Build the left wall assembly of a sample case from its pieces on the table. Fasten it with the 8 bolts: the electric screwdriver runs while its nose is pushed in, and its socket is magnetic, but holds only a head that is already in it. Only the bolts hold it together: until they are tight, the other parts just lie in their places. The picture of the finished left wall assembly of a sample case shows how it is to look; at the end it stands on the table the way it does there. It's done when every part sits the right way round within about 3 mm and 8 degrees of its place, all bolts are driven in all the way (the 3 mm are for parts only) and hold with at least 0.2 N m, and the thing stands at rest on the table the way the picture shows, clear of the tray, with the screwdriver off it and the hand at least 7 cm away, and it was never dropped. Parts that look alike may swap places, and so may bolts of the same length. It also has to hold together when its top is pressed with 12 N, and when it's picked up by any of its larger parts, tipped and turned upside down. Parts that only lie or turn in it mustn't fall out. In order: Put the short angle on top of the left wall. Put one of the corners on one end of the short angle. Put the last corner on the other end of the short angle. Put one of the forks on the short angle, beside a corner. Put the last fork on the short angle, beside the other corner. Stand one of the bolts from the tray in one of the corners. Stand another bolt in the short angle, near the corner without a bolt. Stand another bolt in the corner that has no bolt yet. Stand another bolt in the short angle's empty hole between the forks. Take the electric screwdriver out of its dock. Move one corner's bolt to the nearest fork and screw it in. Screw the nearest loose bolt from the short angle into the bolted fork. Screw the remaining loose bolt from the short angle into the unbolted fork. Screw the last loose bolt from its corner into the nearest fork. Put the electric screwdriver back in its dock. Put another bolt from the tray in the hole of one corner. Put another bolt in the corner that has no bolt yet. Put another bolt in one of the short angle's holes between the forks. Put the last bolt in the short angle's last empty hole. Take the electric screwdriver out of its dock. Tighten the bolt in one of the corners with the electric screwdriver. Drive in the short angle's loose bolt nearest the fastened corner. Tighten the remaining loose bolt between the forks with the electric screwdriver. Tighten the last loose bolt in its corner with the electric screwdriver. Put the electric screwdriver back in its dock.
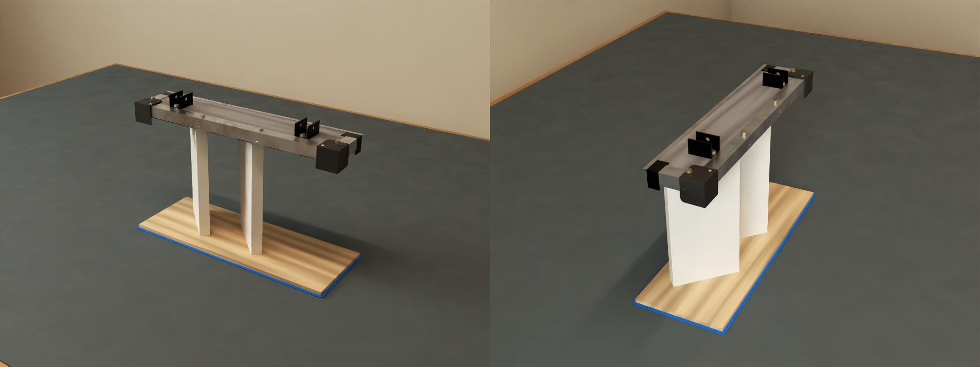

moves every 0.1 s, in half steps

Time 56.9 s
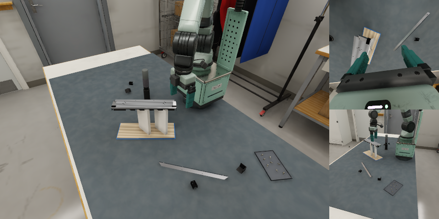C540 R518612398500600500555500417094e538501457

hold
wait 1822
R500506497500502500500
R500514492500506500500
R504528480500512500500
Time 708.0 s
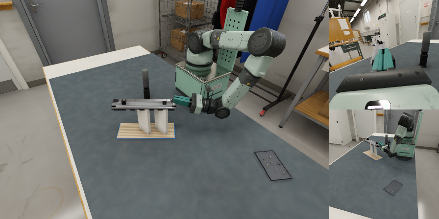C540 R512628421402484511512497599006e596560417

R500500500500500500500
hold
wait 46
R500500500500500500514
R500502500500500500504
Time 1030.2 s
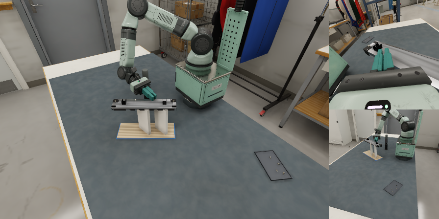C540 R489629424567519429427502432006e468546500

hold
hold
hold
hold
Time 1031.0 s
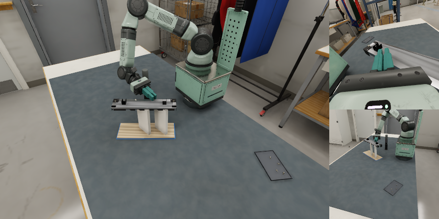C540 R489629424567519429427502432006e468546500

hold
hold
hold
hold
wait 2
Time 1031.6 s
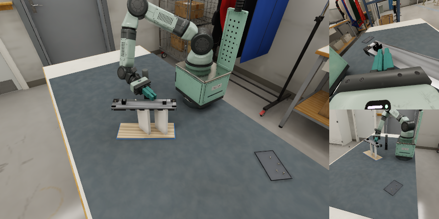C540 R489629424567519429427502432006e468546500

hold
hold
hold
hold
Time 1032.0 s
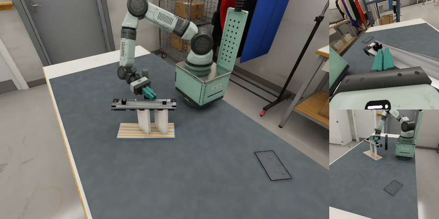C540 R489629424567519429427502432006e468546500

hold
R499500499500500500514
R499502499500500500503
hold
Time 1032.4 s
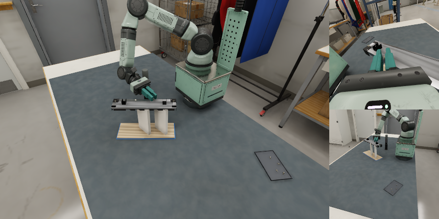C540 R489629424567519429427502432020e468546499

hold
hold
hold
hold
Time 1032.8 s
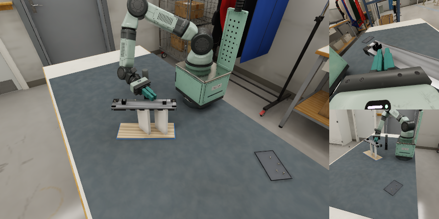C540 R489629424567519429427502432008e468546499

hold
hold
hold
hold
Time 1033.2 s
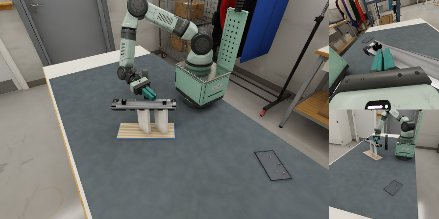C540 R489629424567519429427502432008e468546499

hold
hold
hold
hold
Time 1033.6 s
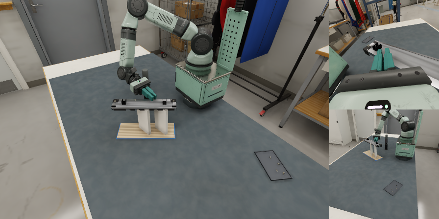C540 R489629424567519429427502432008e468546499

hold
hold
hold
hold
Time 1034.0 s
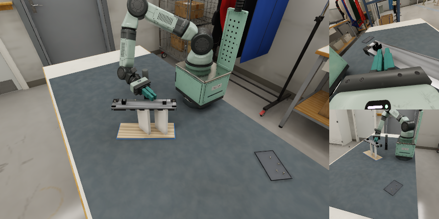C540 R489629424567519429427502432008e468546499

hold
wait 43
R499494501
R497486503500500500540
R494474508503500503540
